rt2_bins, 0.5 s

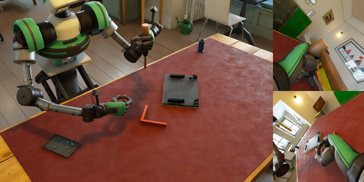R 536 37 899, -49 86 -13, 87 48 -10, 0, tips 18 38 106, 19 51 107, 7 44 70, -10 41 62, -22 40 56. L 542 85 1184, -14 -99 0, -99 14 2, 0, tips 14 -46 121, 23 -44 124, 5 -46 123, -9 -34 66, -21 -35 66. Base. Camera 1409 -653 1720, -62 54 -58, 66 75 0

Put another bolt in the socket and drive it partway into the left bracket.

0 134 176 135 169 135 147 255 128 128 128 128 128 128 128 128 128 128 128 128 128 128 128 123 97 148 121 124 119 255 128 128 128 128 128 128 128 128 128 128 128 128 128 128 128 128 128 128
